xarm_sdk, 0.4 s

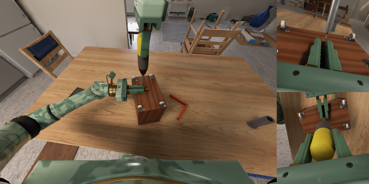R 438 -13 405, -1 5 -100, 99 13 0, 37. L 440 -15 195, 5 -100 -2, -100 -5 0, 10. Base. Head 0 54. Camera 157 1 562, 59 0 -81, 0 -100 0
right.set_servo_cartesian([437.9, -12.5, 405.3, -180.0, -3.0, 97.6])
right.set_gripper_position(286)
left.set_servo_cartesian([440.1, -15.0, 195.3, 172.9, -88.7, -80.3])
left.set_gripper_position(77)
base.move(0.0, 0.0, 0.0)
head.move(0.0, 53.9)

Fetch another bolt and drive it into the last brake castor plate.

right.set_servo_cartesian([395.3, -70.9, 416.0, -179.8, -5.2, 97.6])
right.set_gripper_position(0)
left.set_servo_cartesian([439.7, -15.9, 194.8, 173.1, -88.6, -80.5])
base.move(-0.1, 0.0, 0.0)
head.move(0.0, 53.8)
